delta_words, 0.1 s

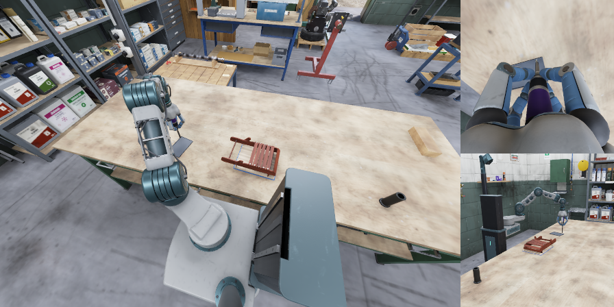R -331 655 680, 1 100 3, 100 -1 4, 21, tips 0 -20 155, 19 0 156, 0 20 155, -19 0 154. Base. Head -75 54. Camera 775, 0 81 59, 100 0 0

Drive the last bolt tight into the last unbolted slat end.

R left 2 away 1 tipaway 0 close 15t501522487i461498471m503462472r535498476 B500500500
